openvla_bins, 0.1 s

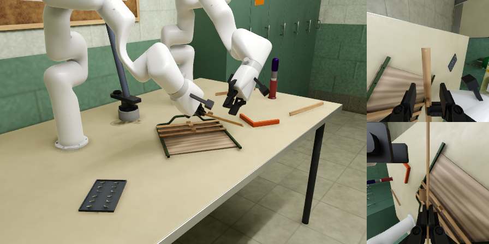R 59 -42 1106, 50 45 74, -47 86 -21, 3. L 173 -59 1070, -46 86 -22, -50 -45 -74, 44. Camera 512, -2 -93 -37

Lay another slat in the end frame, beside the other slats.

128 128 128 128 128 128 0 127 129 128 128 128 128 124
